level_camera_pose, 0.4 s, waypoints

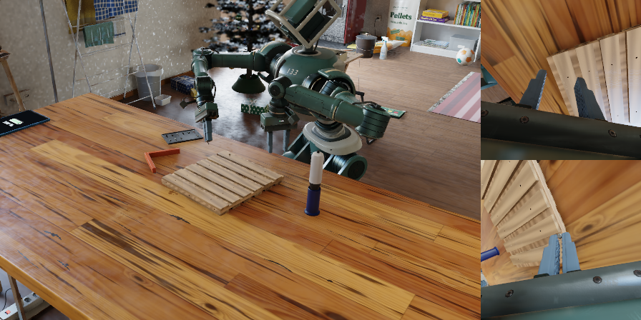R -103 758 1659, 11 79 -60, -45 58 68, 6. L 137 699 1462, 2 100 0, -97 2 -26, 42. Base. Camera 1592, 1 45 89, 100 -2 0
R474689665511579440455558568006 L534675616502600500403502474042 B500500500

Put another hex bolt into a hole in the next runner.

R482689652504583445414531540000 L534675616501600500404501474042
